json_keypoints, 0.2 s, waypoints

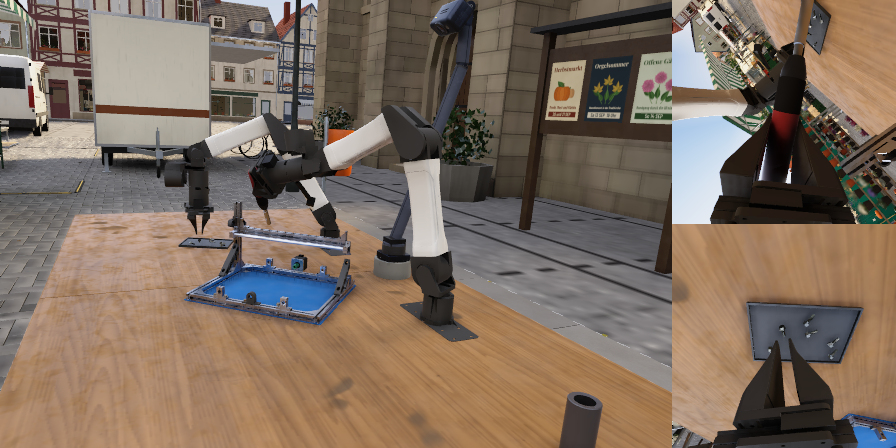R 446 -428 41, 0 0 -100, -99 15 0, 13. L 323 -181 206, 55 -80 -24, 54 56 -63, 31. Camera 655 1112 408, -39 -90 -21, -92 39 5
{"right": {"points": [446.1, -427.7, 160.6, 462.3, -430.1, 40.5, 429.3, -425.0, 40.6]}, "left": {"points": [256.7, -85.3, 234.7, 336.3, -167.3, 190.1, 309.0, -195.6, 222.5]}}

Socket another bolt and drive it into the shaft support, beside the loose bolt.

{"right": {"points": [445.4, -427.5, 160.8, 461.6, -429.7, 40.7, 428.5, -424.9, 40.8]}, "left": {"points": [256.7, -85.2, 234.7, 333.7, -169.8, 193.2, 311.7, -192.6, 219.2]}}
